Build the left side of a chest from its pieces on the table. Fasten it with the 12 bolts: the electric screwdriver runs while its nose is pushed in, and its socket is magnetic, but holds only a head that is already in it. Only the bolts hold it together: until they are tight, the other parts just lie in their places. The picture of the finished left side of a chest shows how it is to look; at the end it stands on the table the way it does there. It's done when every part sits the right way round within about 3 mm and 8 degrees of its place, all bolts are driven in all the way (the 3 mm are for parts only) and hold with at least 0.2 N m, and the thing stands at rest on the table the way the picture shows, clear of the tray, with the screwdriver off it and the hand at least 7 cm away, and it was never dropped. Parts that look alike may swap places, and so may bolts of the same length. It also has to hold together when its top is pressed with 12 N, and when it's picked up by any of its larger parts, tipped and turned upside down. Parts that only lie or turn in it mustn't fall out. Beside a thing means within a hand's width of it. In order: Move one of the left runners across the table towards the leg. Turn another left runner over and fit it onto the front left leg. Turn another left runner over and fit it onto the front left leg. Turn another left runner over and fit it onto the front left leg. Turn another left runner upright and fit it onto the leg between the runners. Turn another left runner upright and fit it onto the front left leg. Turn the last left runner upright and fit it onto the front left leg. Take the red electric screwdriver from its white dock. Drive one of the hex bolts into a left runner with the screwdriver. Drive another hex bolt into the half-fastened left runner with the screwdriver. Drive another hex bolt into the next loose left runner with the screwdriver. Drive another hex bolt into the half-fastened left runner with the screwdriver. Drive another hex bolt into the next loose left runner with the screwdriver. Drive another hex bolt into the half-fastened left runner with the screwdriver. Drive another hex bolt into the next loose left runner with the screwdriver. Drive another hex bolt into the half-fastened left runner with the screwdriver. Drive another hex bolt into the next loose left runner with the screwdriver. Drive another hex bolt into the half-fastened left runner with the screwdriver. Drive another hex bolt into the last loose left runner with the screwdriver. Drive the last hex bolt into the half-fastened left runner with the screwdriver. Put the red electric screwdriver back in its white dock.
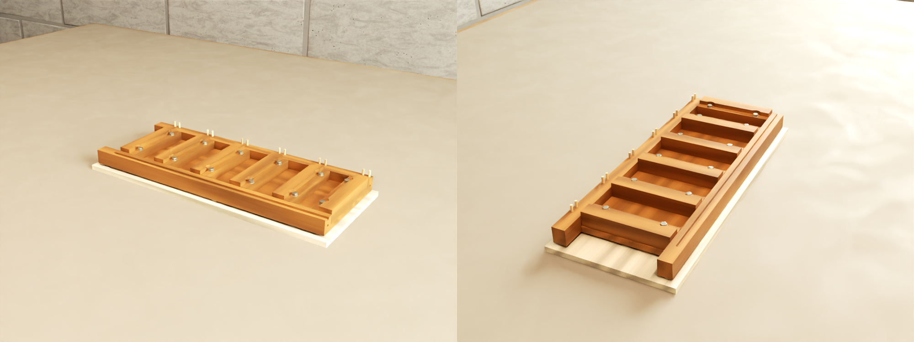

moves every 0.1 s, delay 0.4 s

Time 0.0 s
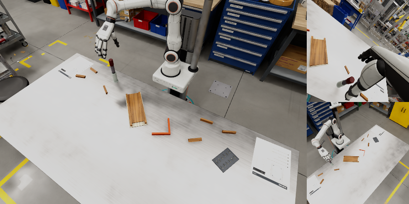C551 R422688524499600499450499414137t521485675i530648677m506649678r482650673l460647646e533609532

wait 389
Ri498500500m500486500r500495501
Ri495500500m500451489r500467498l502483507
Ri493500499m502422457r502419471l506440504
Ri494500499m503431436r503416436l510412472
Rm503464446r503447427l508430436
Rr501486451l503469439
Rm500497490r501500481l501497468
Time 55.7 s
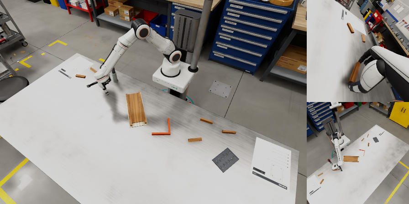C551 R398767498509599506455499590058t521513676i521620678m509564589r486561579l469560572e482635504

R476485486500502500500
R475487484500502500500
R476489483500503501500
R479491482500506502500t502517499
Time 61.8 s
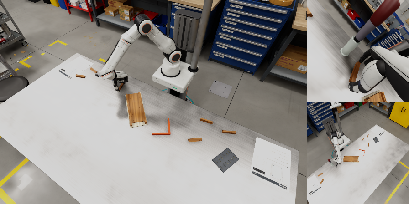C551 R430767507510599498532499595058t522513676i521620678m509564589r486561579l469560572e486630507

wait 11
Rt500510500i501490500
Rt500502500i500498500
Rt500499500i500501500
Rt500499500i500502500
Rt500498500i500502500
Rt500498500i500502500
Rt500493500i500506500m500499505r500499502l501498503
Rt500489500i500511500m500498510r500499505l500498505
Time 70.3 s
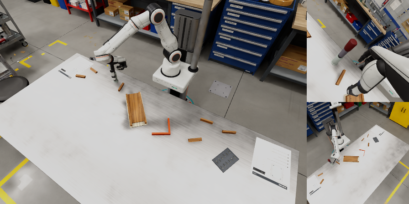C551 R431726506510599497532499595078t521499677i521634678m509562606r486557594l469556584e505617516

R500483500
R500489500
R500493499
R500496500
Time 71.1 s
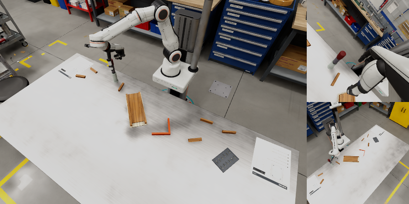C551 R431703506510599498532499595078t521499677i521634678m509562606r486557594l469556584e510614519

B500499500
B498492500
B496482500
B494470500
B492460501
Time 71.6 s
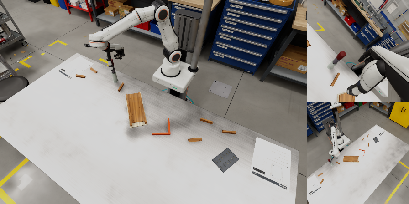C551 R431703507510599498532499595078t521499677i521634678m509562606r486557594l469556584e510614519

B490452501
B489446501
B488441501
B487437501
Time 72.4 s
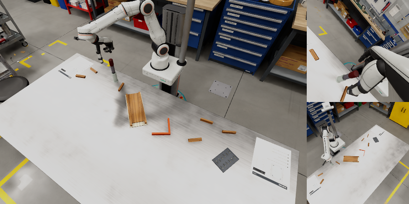C551 R405703530510599498531499595078t521499677i521634678m509562606r486557594l469556584e487614540

R501499500 B491455500
B493465500
B495476500
B497487500
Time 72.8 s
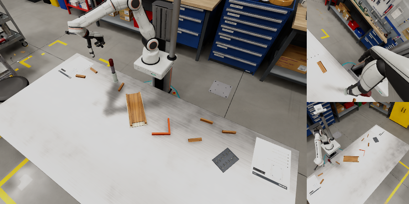C551 R385703548510599498531499595078t521499677i521634678m509562606r486557594l469556584e467614558

hold
hold
hold
hold
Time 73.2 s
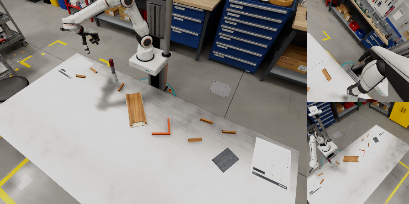C551 R374703557511599498531499595078t521499677i521634678m509562606r486557594l469556584e454614570

hold
hold
hold
hold
hold
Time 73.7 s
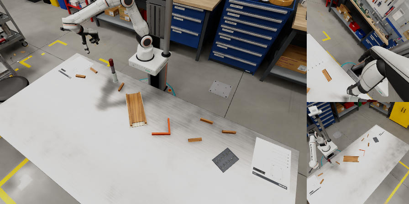C551 R374703557510599498531499595078t521499677i521634678m509562606r486557594l469556584e454614570

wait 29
R500496500
R499488500499501500500
R497486499498504499500t500499500i500501500
R492496498496509497500
R487508497493512496500
R484518497492514495500
R484522497492515495500
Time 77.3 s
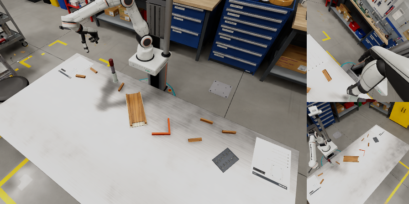C551 R373699557511599496533500594079t521498677i521634678m509562606r486557594l469556584e453615570

R485523498492515495500
R486522498491515496500
R485523497491515496500
R484523496491515496500
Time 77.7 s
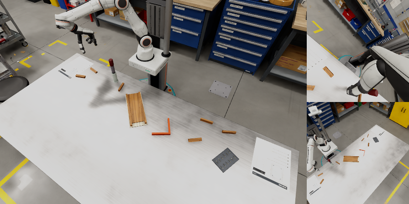C551 R367705554516597483552506585080t521498677i521635678m509562606r486557594l469556584e441620569

R484524497491515496500
R485524497491515497500
R485523497491515497500
R484523496491515496500
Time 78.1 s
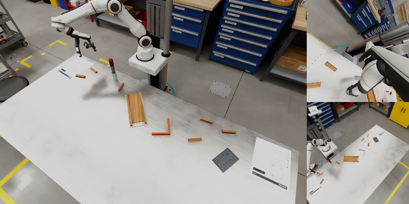C551 R361714553517594470569511572080t521498677i521635678m509562606r486557594l469556584e432625570

R485523496491515496500
R486523497491516496500
R486522498491516497500
R486522498491516497500
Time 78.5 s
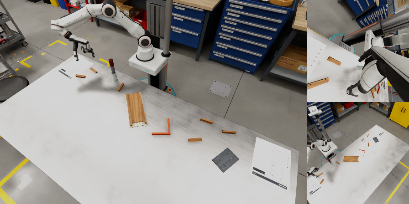C551 R353725550515588455584513553080t521498677i521635678m509562606r486557594l469556584e421633573

R486523497491515497500
R486524496491515497500
R486524496491516497500
R487523496491516496500
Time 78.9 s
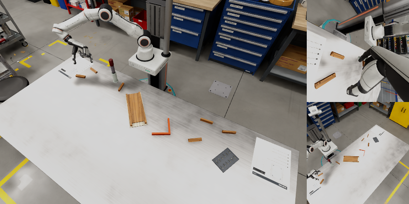C551 R346735548509581442595512530080t521498677i521635678m509562606r486557594l469556584e412642578

R487523497492516496500
R488522497492515497500
R490519497493513498500
R492515498495510499500
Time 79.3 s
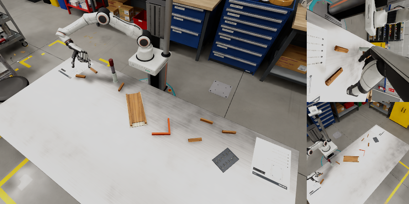C551 R339745546499572431600507507080t521498677i521635678m509562606r486557594l469556584e405651583

R495512499496507499500
R498511500498504500500
R499508500499502501500
R500505500
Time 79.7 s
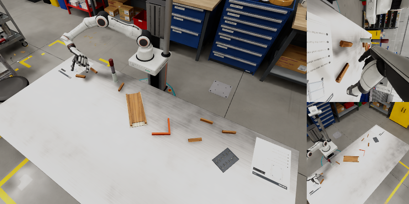C551 R333754544489565425599501487080t521498677i521635678m509562606r486557594l469556584e401659587

hold
hold
hold
hold
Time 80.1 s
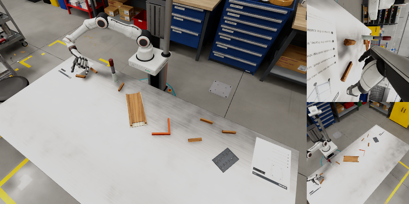C551 R332759543486563424598500482080t521498677i521635678m509562606r486557594l469556584e399663589

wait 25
R501502500
R501508500
R501513499
R502514499
R502512499
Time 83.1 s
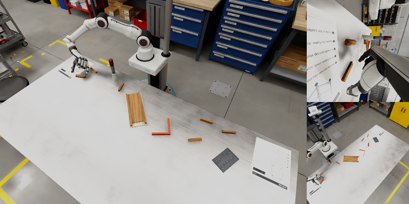C551 R332759544486563424598500481080t521498677i521635678m509562606r486557594l469556584e399663589

R501509499
R500506500500500500500
R501504500
R501503500
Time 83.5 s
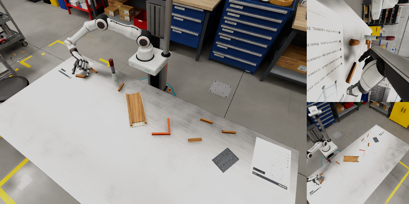C551 R332765543486563424598500482080t521498677i521635678m509562606r486557594l469556584e398666589

hold
hold
hold
hold
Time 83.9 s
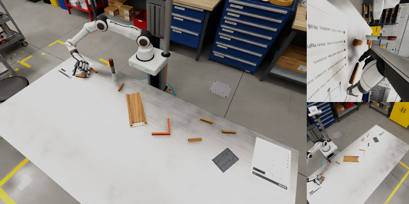C551 R332768543486563424598499482080t521498677i521635678m509562606r486557594l469556584e397668589

Rt500504500i500496500
Rt500509500i500490500
Rt500512500i500487500
Rt500512500i500487500
Rt500512500i500487500
Rt500511500i500494500
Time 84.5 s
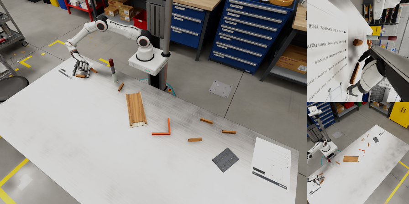C551 R332768543486563424598500481077t521500677i521633678m509562606r486557594l469556584e397669589

Rt500502500m500500499
Rt500508500i501490500m500500496r500500496l501500497
Rt501513500i502484500m500499495l501501496
Rt501515500m500500495r500500496
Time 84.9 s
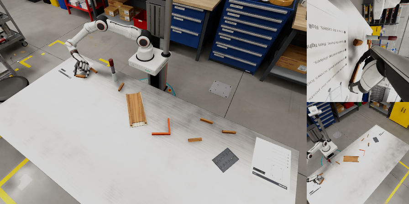C551 R332768543486563424598500481059t521512677i521620678m509562606r486557594l469556584e397669589

Rt501517499i501484499m500500495r500500496l501501496
Rm500500496r500500496
Rm500500496r500500496l500501497
Rm500500496r500501496l500501497
Rm500500496r499501496l500501497
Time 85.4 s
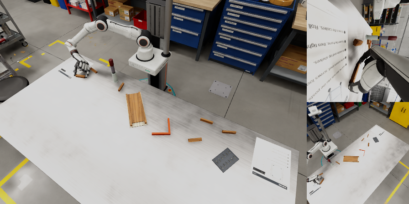C551 R332768543486563424598500481058t522511677i522618678m509562600r486557590l470557580e397669589

Rm500500496r499501496l500501497
Rm500500496r499501496l500501497
Rm500501497
Rm500502498r500502498
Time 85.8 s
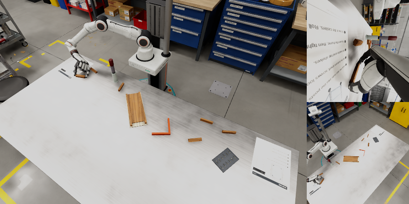C551 R332768543486563424598500482058t522511677i521618678m509562594r486558584l470558576e397669589

Rm500502498r500502499l500500499
Rm500501499r500502499
hold
hold
hold
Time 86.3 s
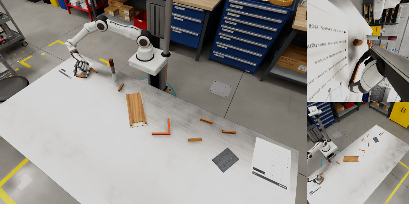C551 R332768543486563424598500482059t522511677i521618678m509564589r486560580l469559572e397669589

R501498500
R501491500501500500500
R501484500502499501500
R501485500506497502500
R501489499509495503500
R501493496512493504500
R501496496514492505500
R501497496515492505500
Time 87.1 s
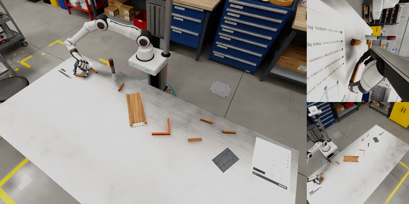C551 R332765543486564424598501482059t522511677i521618678m509564589r486561579l469559572e398666589

R501497497515492505500
R501497497515492505500
R501497497516492505500
R502497496516492505500
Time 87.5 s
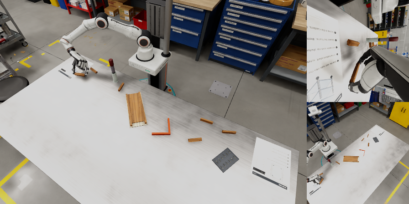C551 R332762543489575435599509492059t522511677i521618678m509564589r486561579l469559572e400660583

R502497495515492505500
R502498496515492506500
R502498496515492506500
R502497496515493505500
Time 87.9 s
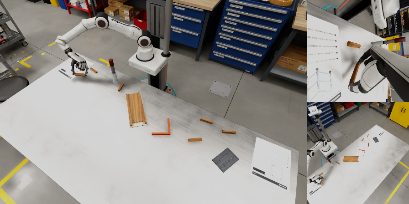C551 R332762543489589455598517509059t522511677i521618678m509564589r486561579l469559572e404655573

R502498496516493505500
R502498496516492505500
R503498496515492505500t500516500
R503499496515492505500
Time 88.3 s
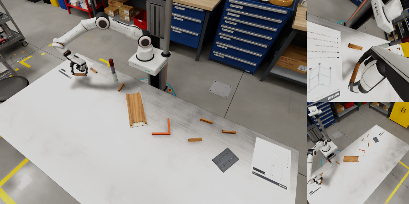C551 R332762542486595472595521524059t522511677i521618678m509564589r486561579l469559572e406653567

R503499496516492505500
R503499496516492506500t500517499
R503500497515492506500
R503500497515493505500
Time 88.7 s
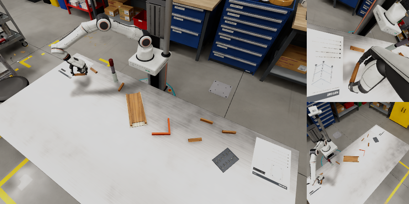C551 R332762541480598495589520541059t522511677i521618678m509564589r486561579l469559572e409652557

R503500497515493505500t501516499
R503500497516492506500
R504500497516492506500
R504501497515493505500
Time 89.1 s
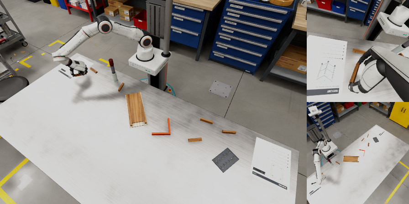C551 R332761541473596512582516555059t521511677i521618678m509564589r486561579l469559572e412652551

R503501497514493505500
R502504498512494504500
R502506499509496503500
R502509500506498502500
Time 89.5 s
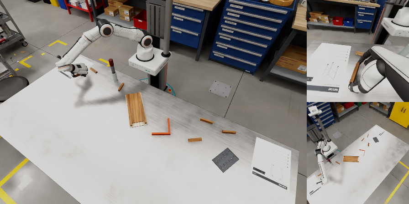C551 R332761540463588530574508567059t521511677i521618678m509564589r486561579l469559572e414655543

R501510500503499502500
R501509501
R501506501
hold
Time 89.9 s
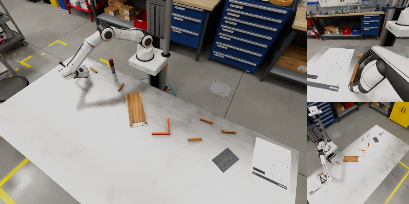C551 R332762540456580541567500574059t521511677i521618678m509564589r486561579l469559572e415659537

R501500500
hold
hold
hold
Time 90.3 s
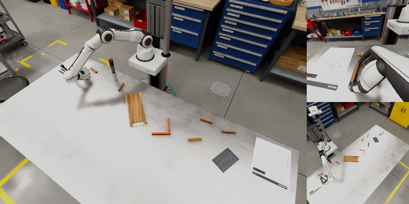C551 R332766540454578543567498574059t521511677i521618678m509564589r486561579l469559572e415662535

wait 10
Rt501512500i501488500
Rt500504500i500496500
Rt500499500i500501500
Rt500499500i500501500
Rt500498500i500502500
Rt500498500i500502500
Rt500495500i500506500m500499503r500499502l500499502
Rt500490500i500511500m500499508r500496505
Ri500512500m500499508r500497509l501497507
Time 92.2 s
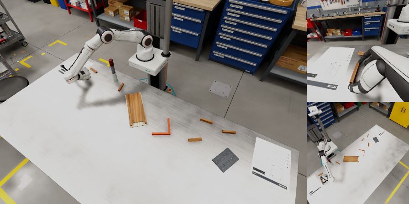C551 R332767540454578543567499574062t521510677i521620678m509564589r486561579l469559572e415662535

Rm500500509r500499506l501498505
Rm500499508r500500504l502497505
Rm500499507r500500503l501499506
hold
